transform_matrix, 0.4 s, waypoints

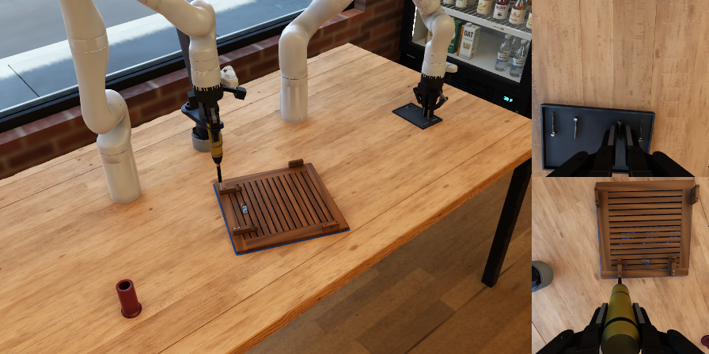R 259 -122 989, 2 1 -100, 91 -42 2, 33. L 373 667 790, 3 0 -100, 100 2 3, 11. Camera 1337 -752 1770, -64 47 -61, 62 79 -4
right matrix: 0.417 0.909 0.023 0.259 0.909 -0.417 0.008 -0.122 0.017 0.017 -1.000 0.989; gripper: 0.033
left matrix: -0.016 0.999 0.029 0.373 1.000 0.017 -0.005 0.667 -0.005 0.029 -1.000 0.790; gripper: 0.011

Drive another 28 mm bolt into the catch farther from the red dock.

right matrix: 0.416 0.909 0.024 0.259 0.909 -0.417 0.009 -0.122 0.018 0.018 -1.000 0.989; gripper: 0.023
left matrix: -0.017 0.999 0.029 0.372 1.000 0.017 -0.004 0.667 -0.005 0.029 -1.000 0.787
